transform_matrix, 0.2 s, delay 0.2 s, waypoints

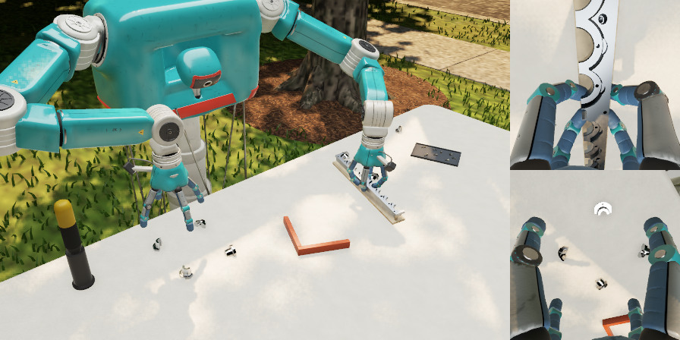R 331 -221 129, 0 0 -100, 0 100 0, 126, tips 0 -73 123, 72 0 123, 0 72 123, -72 0 123. L 462 304 54, 0 0 -100, 46 -89 0, 28, tips 0 22 120, 19 0 119, 0 -19 119, -22 0 120. Base. Camera 1072 -571 734, -67 53 -53, 62 79 0
right matrix: -1.000 -0.005 0.002 0.331 -0.005 1.000 -0.001 -0.221 -0.002 -0.001 -1.000 0.129; gripper: 0.126; thumb: 0.000 -0.073 0.123; index: 0.072 0.000 0.123; middle: 0.000 0.072 0.123; ring: -0.072 0.000 0.123
left matrix: 0.890 0.457 0.004 0.462 0.457 -0.890 -0.001 0.304 0.003 0.003 -1.000 0.054; gripper: 0.028; thumb: 0.000 0.022 0.120; index: 0.019 0.000 0.119; middle: 0.000 -0.019 0.119; ring: -0.022 0.000 0.120
base: 0.000 0.000 0.000

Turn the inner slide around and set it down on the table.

right matrix: -1.000 -0.002 0.005 0.331 -0.002 1.000 0.000 -0.221 -0.005 0.000 -1.000 0.129
left matrix: 0.689 0.724 0.001 0.453 0.724 -0.689 0.001 0.295 0.001 0.000 -1.000 0.056; gripper: 0.013; thumb: -0.001 0.009 0.114; index: 0.002 -0.002 0.109; middle: -0.006 0.001 0.107; ring: 0.004 -0.002 0.104
